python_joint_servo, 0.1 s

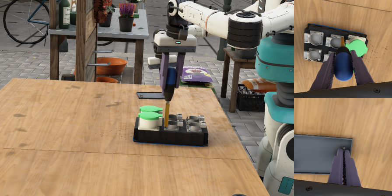R joints 51 44 -61 66 68 -88 -86, 490 -370 777, -14 0 -99, -96 -23 13, 3. L joints 77 56 -76 113 85 -88 -9, 435 220 967, 7 -12 -99, 91 42 1, 36. Torso joints 409. Base. Camera 337 1789 1363, 10 -96 -27, -99 -12 6
right.servo_j([0.897, 0.761, -1.057, 1.154, 1.179, -1.531, -1.505])
right.gripper.move(0.003)
left.servo_j([1.336, 0.979, -1.318, 1.975, 1.488, -1.539, -0.159])
left.gripper.move(0.036)
torso.move(0.409)
base.move(0.000, 0.000, 0.000)

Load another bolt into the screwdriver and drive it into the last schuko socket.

right.servo_j([0.898, 0.760, -1.058, 1.150, 1.180, -1.534, -1.506])
right.gripper.move(0.000)
left.servo_j([1.302, 0.967, -1.286, 1.967, 1.473, -1.564, -0.161])
left.gripper.move(0.026)
torso.move(0.407)
